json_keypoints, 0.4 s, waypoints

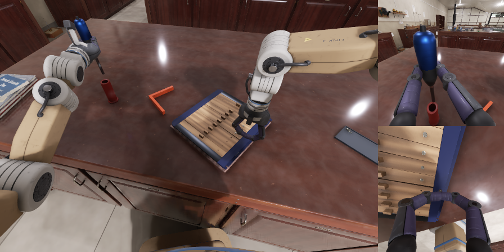R 423 -260 53, -6 -2 -100, -69 -72 6, 0, tips 0 -5 129, 0 4 130. L 755 229 278, 99 -6 -10, -6 -100 4, 17, tips 0 -8 150, 0 -42 157. Base. Head -8 50. Camera 106 -11 540, 63 -9 -77, -14 -99 0
{"right": {"points": [430.3, -257.7, 172.6, 430.1, -252.9, 52.3, 416.3, -267.3, 53.4], "thumb": [0.0, -4.8, 128.9], "index": [0.0, 4.3, 130.2]}, "left": {"points": [636.2, 236.8, 289.5, 754.3, 211.1, 278.4, 756.4, 247.7, 277.0], "thumb": [0.0, -8.5, 150.2], "index": [0.0, -41.7, 156.7]}, "base": [0.0, 0.0, 0.000], "head": [-0.141, 0.874]}

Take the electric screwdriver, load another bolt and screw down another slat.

{"right": {"points": [423.6, -245.6, 187.1, 416.9, -241.4, 66.9, 397.5, -245.3, 69.6], "thumb": [0.0, -3.7, 128.3], "index": [0.0, 0.6, 127.3]}, "left": {"points": [634.7, 230.4, 288.0, 752.2, 205.4, 278.6, 754.7, 227.1, 277.6], "thumb": [2.0, -60.3, 103.2], "index": [-2.0, 26.2, 138.7]}, "base": [0.0, 0.2, 0.000]}
